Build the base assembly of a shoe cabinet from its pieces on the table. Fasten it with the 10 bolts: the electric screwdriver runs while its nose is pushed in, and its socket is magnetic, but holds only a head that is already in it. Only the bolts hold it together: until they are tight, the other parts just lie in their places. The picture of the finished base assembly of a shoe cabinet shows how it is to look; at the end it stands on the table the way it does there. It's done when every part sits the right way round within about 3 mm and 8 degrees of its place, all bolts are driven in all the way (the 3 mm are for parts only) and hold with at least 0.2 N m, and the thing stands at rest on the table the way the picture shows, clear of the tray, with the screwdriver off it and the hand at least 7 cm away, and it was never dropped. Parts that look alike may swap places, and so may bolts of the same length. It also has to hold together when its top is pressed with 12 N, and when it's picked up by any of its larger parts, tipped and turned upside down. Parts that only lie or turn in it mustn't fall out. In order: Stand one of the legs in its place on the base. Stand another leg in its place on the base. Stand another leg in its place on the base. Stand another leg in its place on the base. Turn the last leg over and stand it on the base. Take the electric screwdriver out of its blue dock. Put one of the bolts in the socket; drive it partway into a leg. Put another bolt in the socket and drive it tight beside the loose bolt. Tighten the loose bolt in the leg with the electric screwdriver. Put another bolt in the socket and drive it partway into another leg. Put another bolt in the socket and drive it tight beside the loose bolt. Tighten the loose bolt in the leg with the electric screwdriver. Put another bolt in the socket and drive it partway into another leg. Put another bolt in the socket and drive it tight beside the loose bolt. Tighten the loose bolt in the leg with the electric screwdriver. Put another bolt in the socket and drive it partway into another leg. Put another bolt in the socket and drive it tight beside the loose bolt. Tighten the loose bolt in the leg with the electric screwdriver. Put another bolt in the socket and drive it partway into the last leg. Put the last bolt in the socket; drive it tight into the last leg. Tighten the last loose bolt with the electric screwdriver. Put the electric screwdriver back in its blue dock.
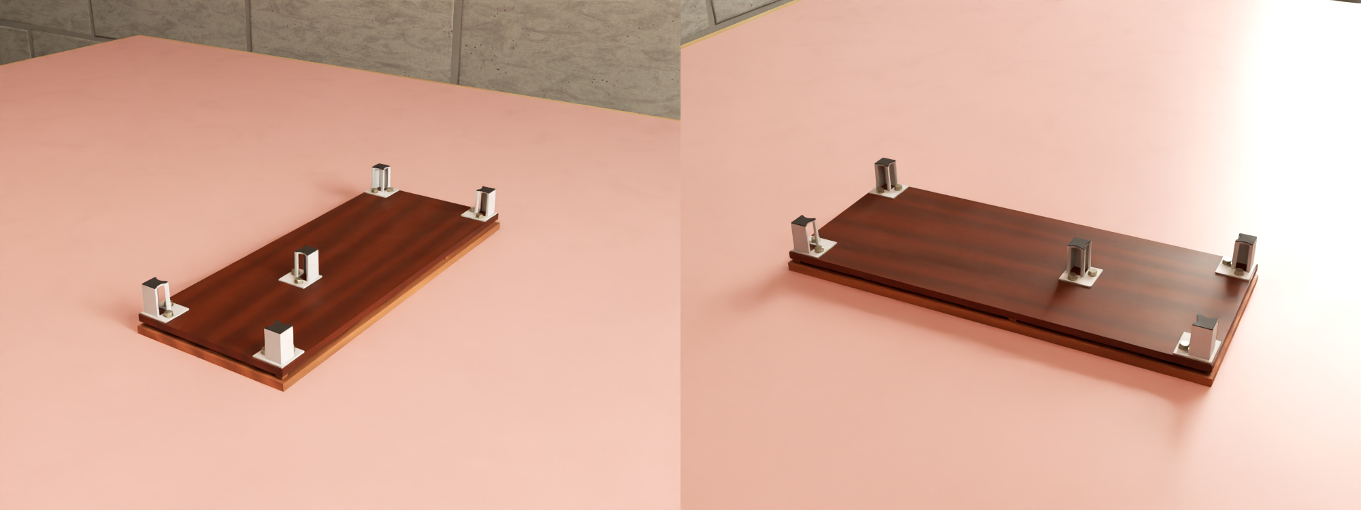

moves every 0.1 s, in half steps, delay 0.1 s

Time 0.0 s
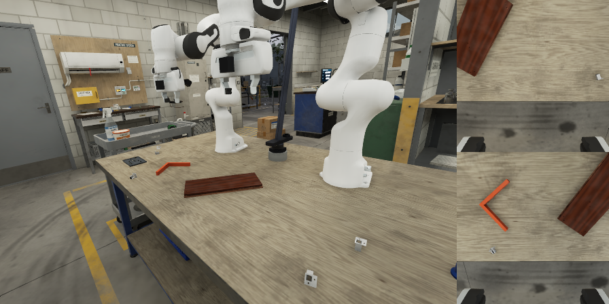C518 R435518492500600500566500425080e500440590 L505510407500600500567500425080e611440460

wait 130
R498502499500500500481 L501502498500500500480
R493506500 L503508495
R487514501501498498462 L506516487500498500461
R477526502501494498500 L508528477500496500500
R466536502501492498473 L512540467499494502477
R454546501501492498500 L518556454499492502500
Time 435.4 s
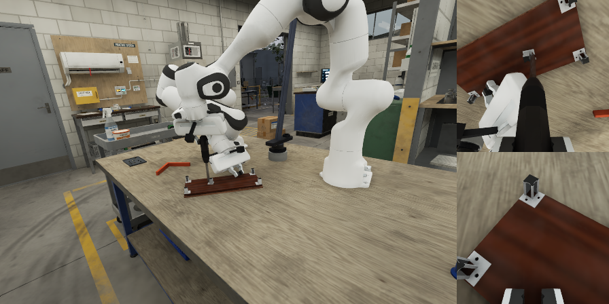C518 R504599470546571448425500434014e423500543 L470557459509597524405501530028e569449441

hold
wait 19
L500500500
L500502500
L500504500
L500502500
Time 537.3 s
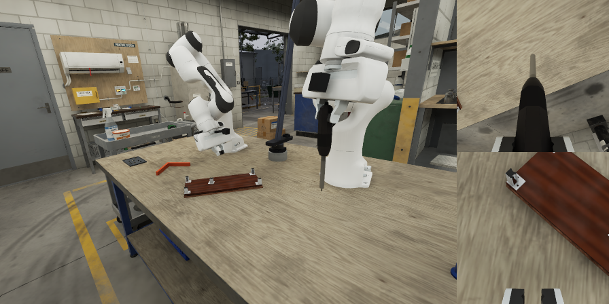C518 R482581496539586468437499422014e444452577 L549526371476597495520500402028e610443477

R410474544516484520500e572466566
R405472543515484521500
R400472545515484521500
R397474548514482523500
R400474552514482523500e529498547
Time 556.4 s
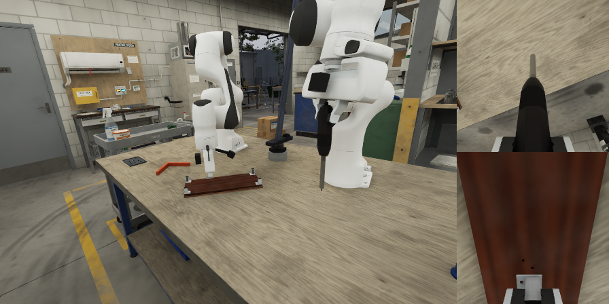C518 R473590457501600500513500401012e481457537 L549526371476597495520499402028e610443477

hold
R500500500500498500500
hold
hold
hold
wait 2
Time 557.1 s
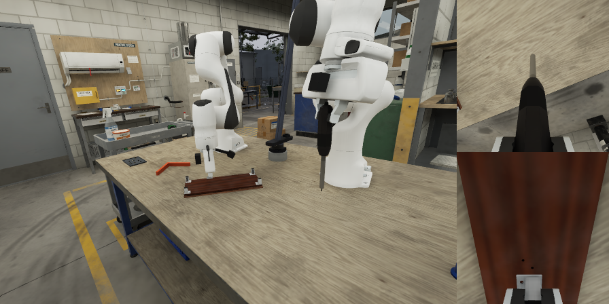C518 R473590457500600500514500401012e481457537 L549526371476597495520499402028e610443477

hold
hold
hold
hold
hold
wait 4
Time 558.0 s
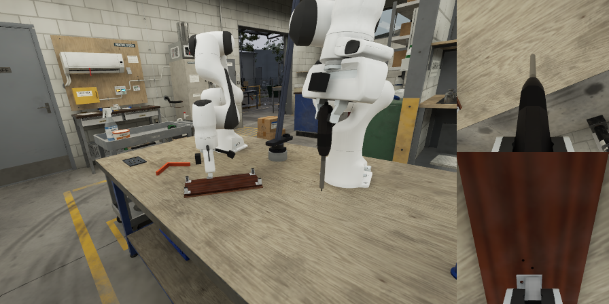C518 R473590457500600500514500401012e481457537 L549526371476597495520499402028e610443477

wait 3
R500502500
R500514500
R503536502499502502500e508518477
R505546503
R503530502
hold
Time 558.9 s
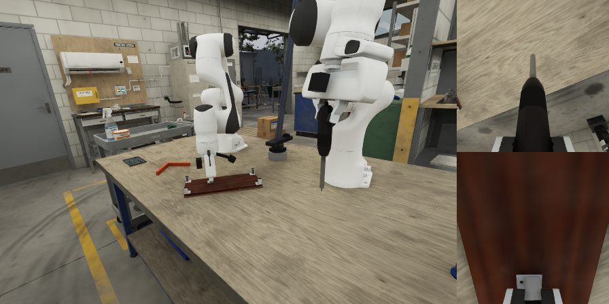C518 R474597457500600500513500401012e482461533 L549526371477597495520499402028e610443477

hold
hold
hold
hold
hold
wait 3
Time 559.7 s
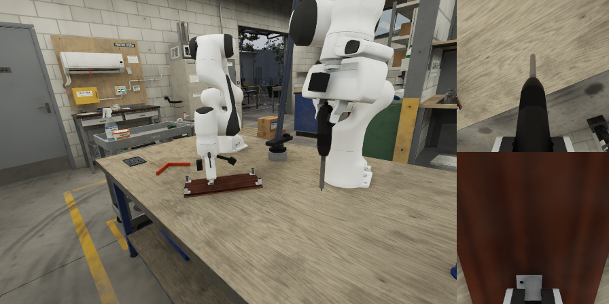C518 R474597457500600499513499401012e482461533 L549526371476597495520499402028e610443477

hold
hold
hold
hold
hold
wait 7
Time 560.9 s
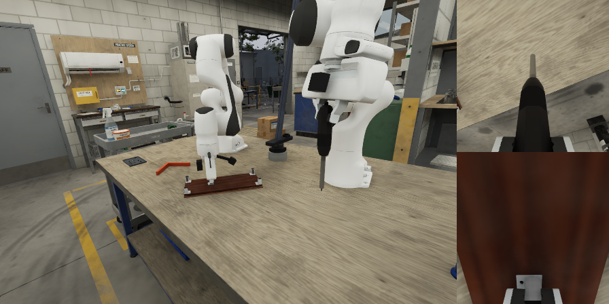C518 R474597457500600499513499401012e482461533 L549526371476597495520499402028e610443477

R500500500498500499514
hold
R500500500500500500500
hold
hold
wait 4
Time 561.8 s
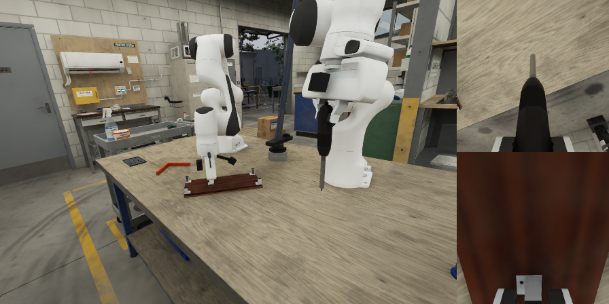C518 R474597457500600499513499401026e482461533 L549526371476597495520499402028e610443477

hold
hold
hold
hold
hold
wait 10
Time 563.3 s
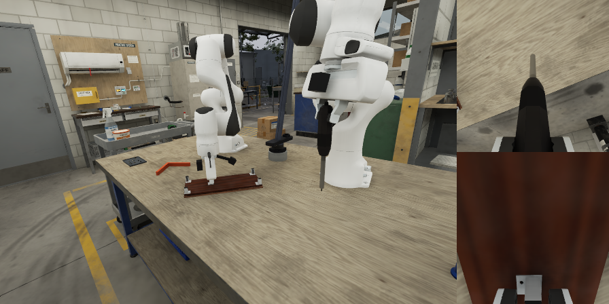C518 R474597457500600499513499401026e482461533 L549526371476597495520499402028e610443477

hold
hold
hold
hold
hold
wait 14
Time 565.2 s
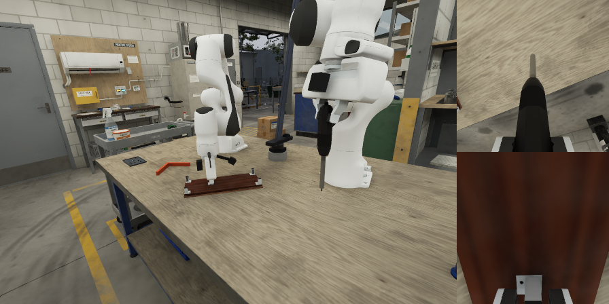C518 R474597457500600499513499401026e482461533 L549526371476597495520499402028e610443477

hold
hold
hold
hold
hold
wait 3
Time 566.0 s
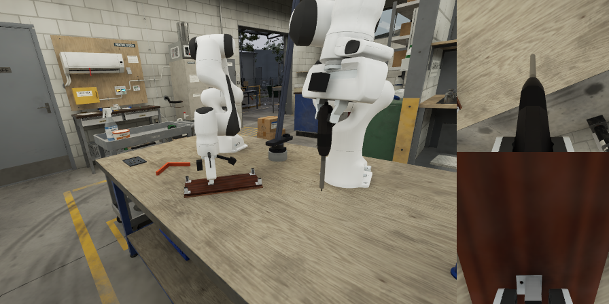C518 R474597457500600499513499401026e482461533 L549526371476597495520499402028e610443477

hold
hold
hold
hold
hold
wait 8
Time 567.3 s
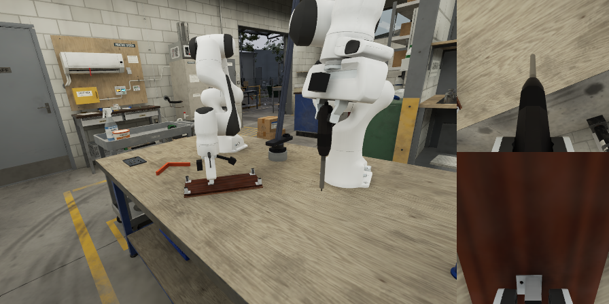C518 R474597457500600499513499401026e482461533 L549526371476597495520499402028e610443477

hold
hold
hold
hold
hold
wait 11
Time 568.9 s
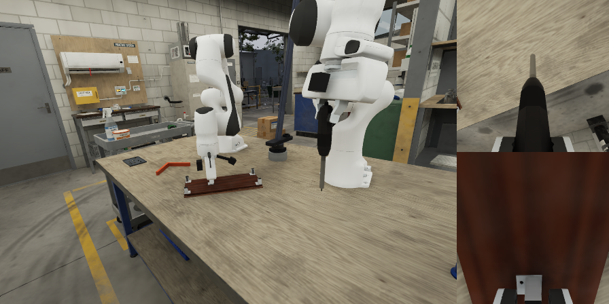C518 R474597457500600499513499401026e482461533 L549526371476597495520499402028e610443477

hold
hold
hold
hold
hold
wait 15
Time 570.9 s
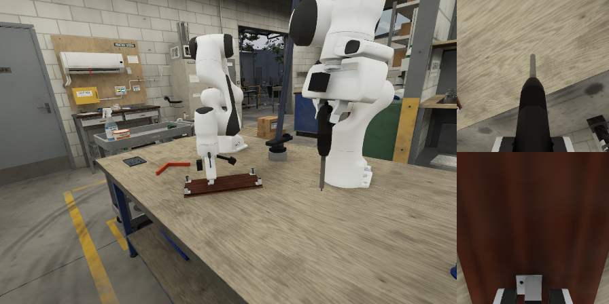C518 R474597457500600499513499401026e482461533 L549526371476597495520499402028e610443477

hold
hold
hold
hold
hold
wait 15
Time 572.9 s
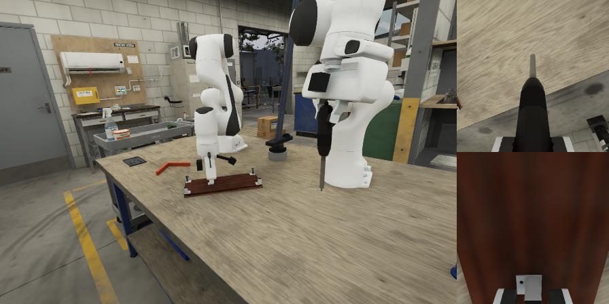C518 R474597457500600499513499401026e482461533 L549526371476597495520499402028e610443477

hold
hold
hold
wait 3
R500498500 L498500503
R500490500 L492502509500502500500
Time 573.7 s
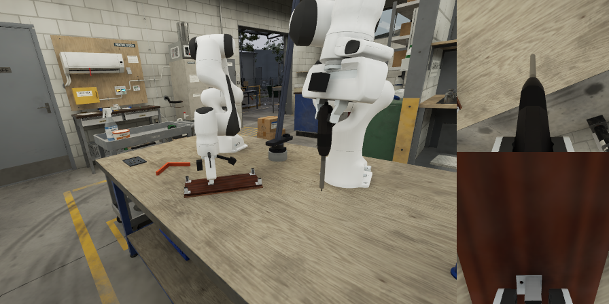C518 R474597457500600499513499401026e482460533 L549526371476597495520499402028e610443478

R500476500500500500503 L481504521500506500500
R500462500501502498500 L470506535500510500500
R502458504502508494497 L456508553500512500500
R505460508501516487500 L445512567500516500500
R508468510501526479494 L438514577500520500500e510508518
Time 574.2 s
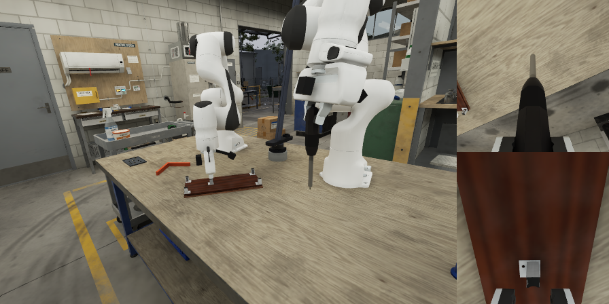C518 R474590457502600499511499401027e482457537 L543527378476597496515499401028e612444479

R512480510501534472500 L437516583500520500500
R515494514498542466500 L435516586502520501500
R515502517494548461500 L431516584502522501500
R515506517490550460497 L430516583500522500500
R516506515486552460507 L428516585500520500500
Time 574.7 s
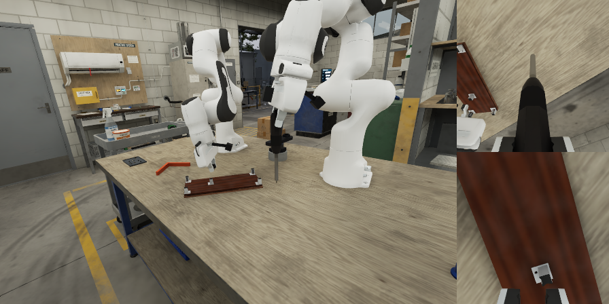C518 R477586461529595491473499404018e475453543 L524532401476597501494499400028e615445481

R515506514482552462500 L430516583502520501500e488494485
R513508513481550464500e446508510 L432518582502520501500
R511508512480546468496e426516512 L436516577502520501500
R510506511478542471500 L443514570500518500500
R511504512479538474500 L445510562500516500500
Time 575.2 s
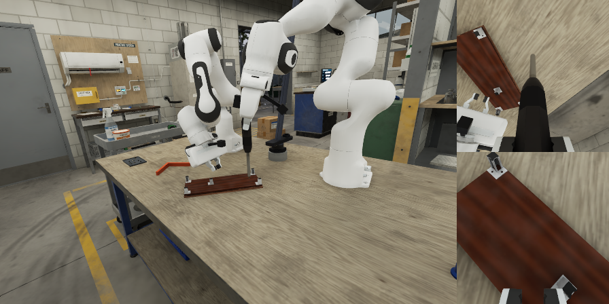C518 R481588465545578458433499425018e461456546 L506537422477597505477500403028e611443476

R511508509479538477500 L443512566502518501500
R508516510478538479500 L439516575502520501500
R506524509478532483500 L437520583502520501500
R506530506482524488500 L434518584501520503500
R505530503488514492500 L432516580499520502500
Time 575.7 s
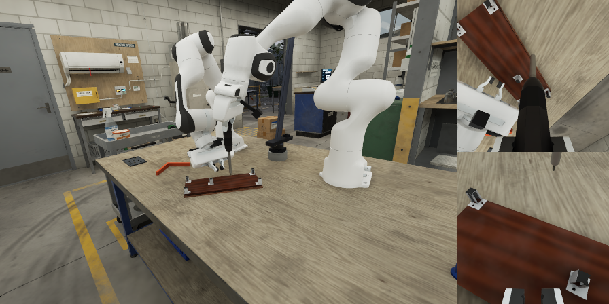C518 R483592467539560430413499451014e456459545 L491541442478597509461500408028e601441468

R501528503496506495500 L433516578500520500500
R499522502498502499500 L440520571502518501500
R499516502 L450526558503516502500
R500510500 L463526543502512501500
R500506500 L475526527
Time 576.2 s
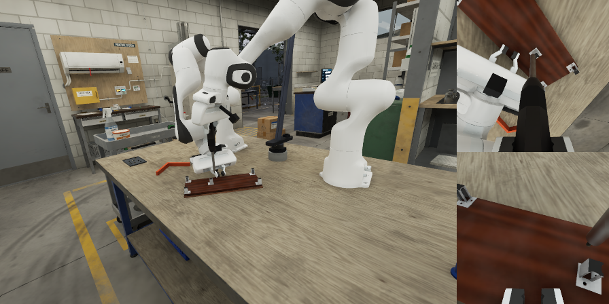C518 R484597468537556426411499455014e453463542 L476546459479597512448499415028e589441457

R501504498 L486520515502502501500
R500506500 L495518504502502501500
R502506501
R502506501 L501504498
hold
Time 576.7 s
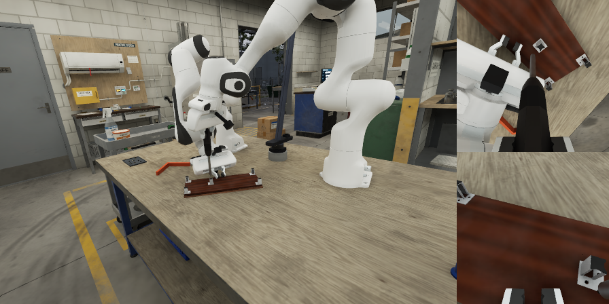C518 R483598468537556426411499455014e452464541 L473552463479597513445500417028e583443450

hold
hold
hold
R502508501
hold
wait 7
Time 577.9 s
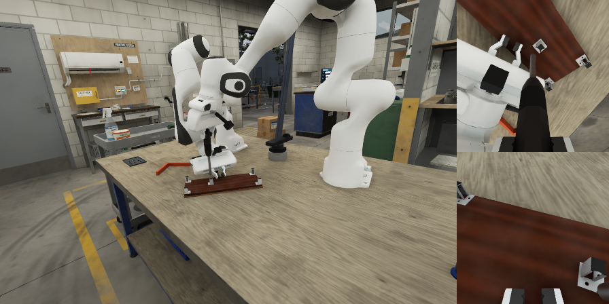C518 R484598467537555425411499455014e452464541 L473552463479597513445500417028e583443450

hold
hold
hold
hold
hold
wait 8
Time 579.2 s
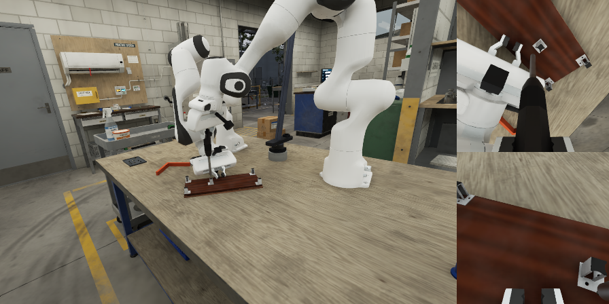C518 R484598467537555425411499455014e452464541 L473552463479597513445500417028e583443450

hold
hold
hold
hold
hold
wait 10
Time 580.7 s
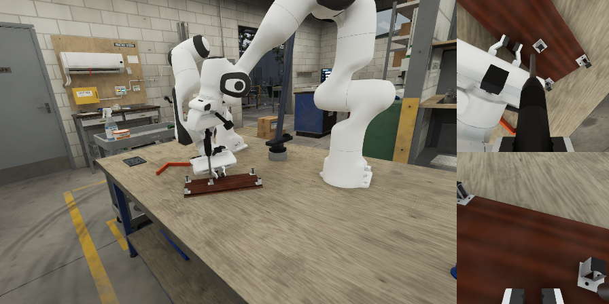C518 R484598467537555425411499455014e452464541 L473552463479597513445500417028e583443450

hold
hold
hold
hold
hold
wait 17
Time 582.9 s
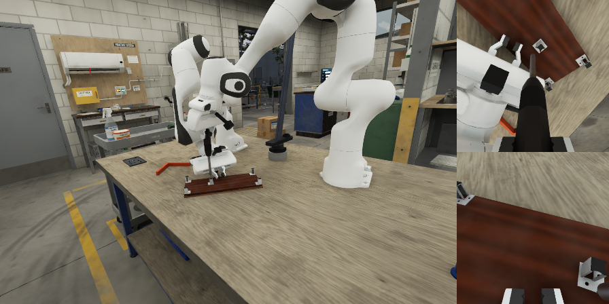C518 R484598467537555425411499455014e452464541 L473552463479597513445500417028e583443450

L499506497
L500518493497500501500
L502528489
L503524492
hold
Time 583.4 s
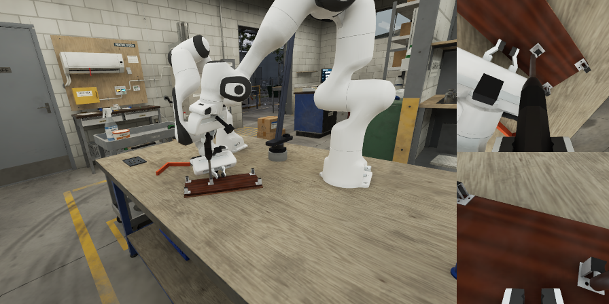C518 R484598467537555425411499455014e452464541 L473556461479597512445498417028e581444448

hold
hold
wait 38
L499500497
L500500496502502501500
L500502496
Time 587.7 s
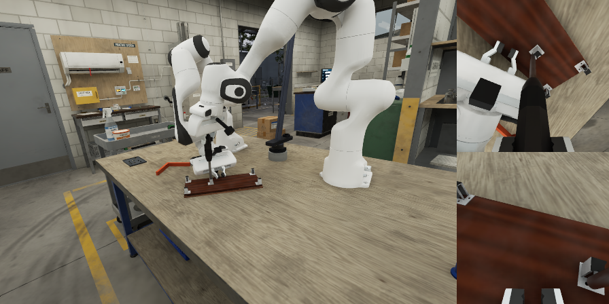C518 R484598467537555425411499455014e452464541 L473557460479597513444499417028e580444447

L501504498
hold
L500502500
hold
L500502500
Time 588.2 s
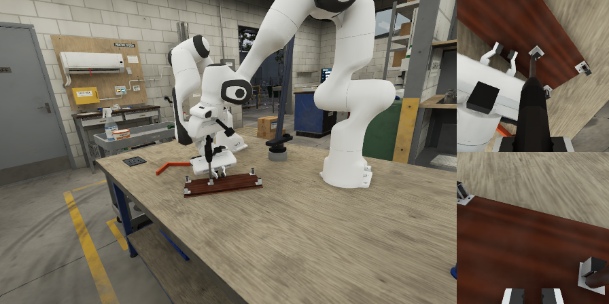C518 R484598467537555425411499455014e452464541 L473558460479597513444499417028e580444446

L500502500
L500504500
hold
L500504500
hold
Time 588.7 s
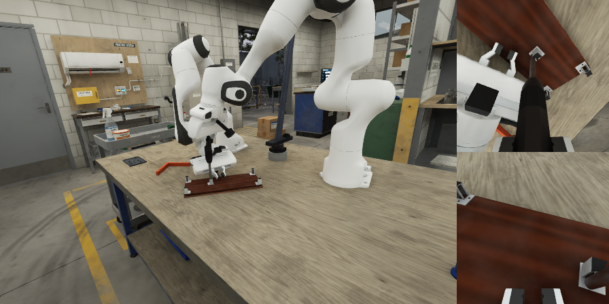C518 R484598467537555425411499455014e452464541 L473558460479597513444499417028e579445445

L503506499
L503504499
hold
hold
hold
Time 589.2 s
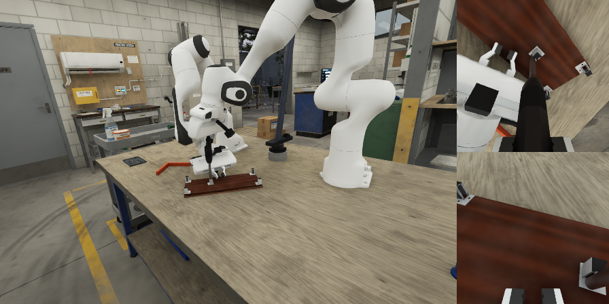C518 R484598467537555425411499455014e452464541 L473558460478597513444499417028e579444445

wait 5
Le499500513
hold
L502502501500500500500
R501508503
hold
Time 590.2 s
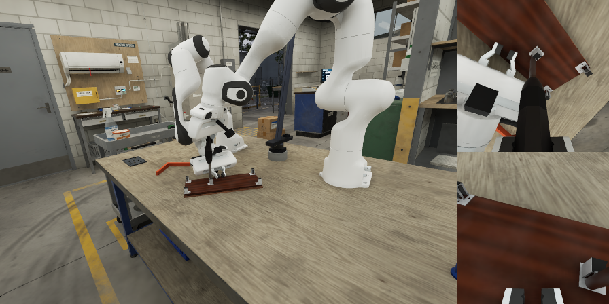C518 R484598467537555425411499455014e452464541 L473558460478597513444499417028e579444447

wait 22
L500502500
L503498499
hold
hold
L500502500
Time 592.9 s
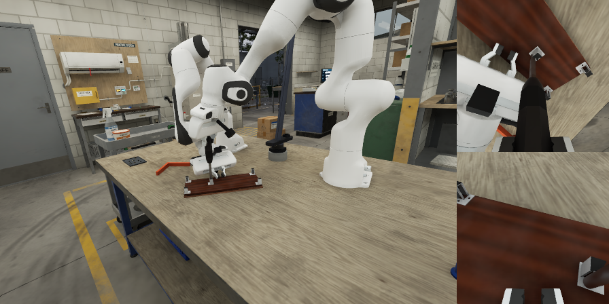C518 R484598467537555425411499455014e452464541 L474558460478597513444499417028e579444448

hold
L500502500
hold
L500504500
L500502500
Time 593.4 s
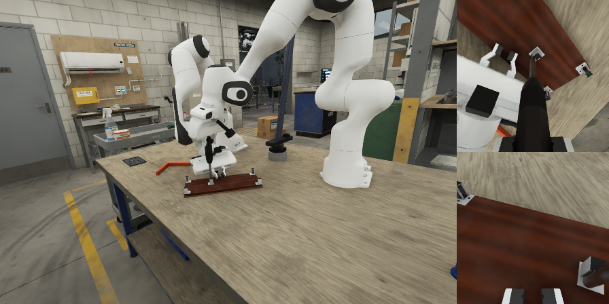C518 R484598467537555425411499455014e452464541 L474559460479597513444499417028e579444447

hold
hold
hold
hold
hold
L500500500
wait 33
L500502500
L499506502
L500508500
L500510500
L500510500
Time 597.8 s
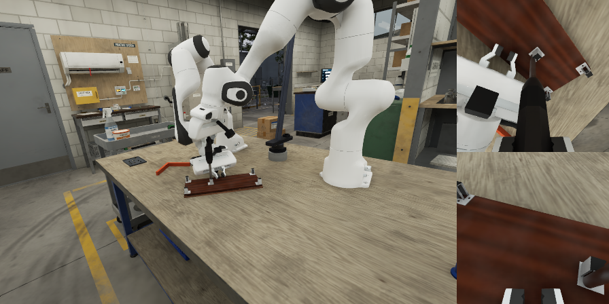C518 R484598467537555425411499455014e452464541 L474559460479597513444499417028e579444447

hold
hold
hold
hold
hold
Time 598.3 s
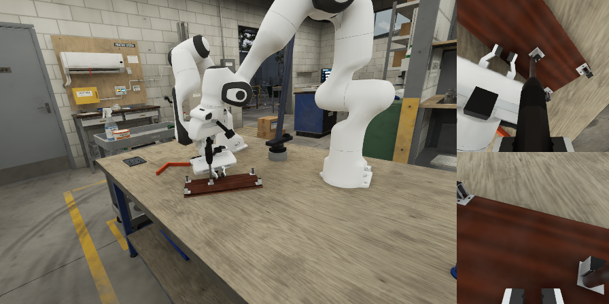C518 R484598467537555425411499455014e452464541 L474559460479597513444499417028e578445447

hold
hold
hold
hold
L500504500
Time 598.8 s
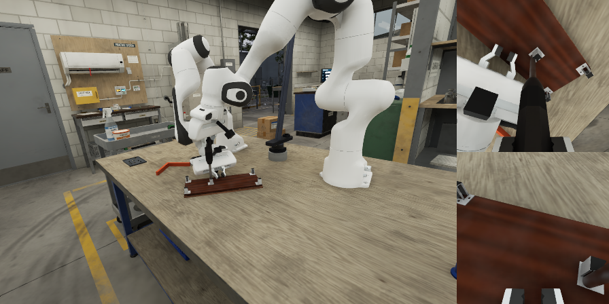C518 R484598467537555425411499455014e452464541 L474559460479597513444499417028e578445447

L500502500
L500500500
L502498501
hold
hold
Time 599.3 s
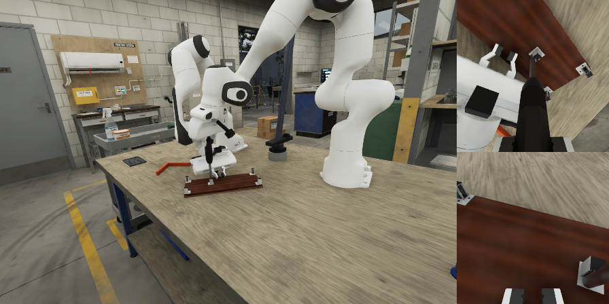C518 R483598467537555425411499455014e452464541 L474559460478597513444499417028e579444447

hold
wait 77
L500498500
L500494500
L499488502
L499478502
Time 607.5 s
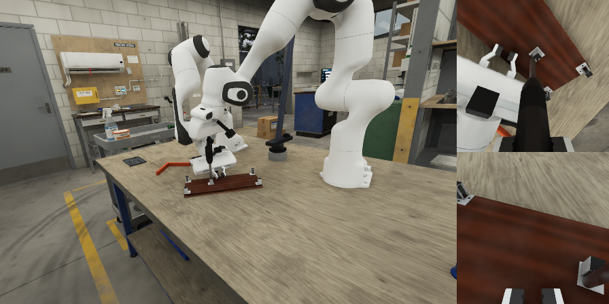C518 R483598467537555425411499455014e452464541 L474558460478597513444499417028e580444448

L499468502
R501506503 L499462502502500501500
R502498504 L499458502
R503488509 L500458500
R505474518500500500500 L500466500
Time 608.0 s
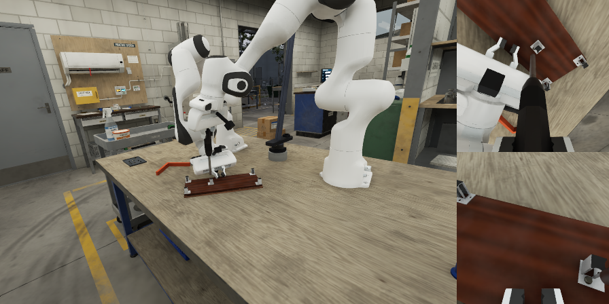C518 R484597468537556426411500455014e453463542 L474549461478597514444499417028e586442453

R501464532500500500503 L500478500
R491462547503500502500e524456547 L500490500
R477466557506498502500
R459478564508496503496
R441490565511496505500
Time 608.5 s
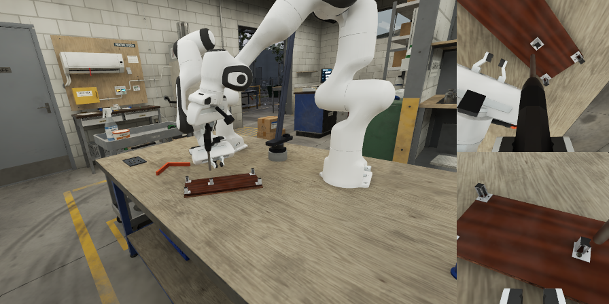C518 R481589479536558427411500455017e458454551 L474546461478597514444499417028e587442455

R420498560515496507500
R406502556516496508500
R400506555518496509500
R399508553517496511500
R399506553517496511500
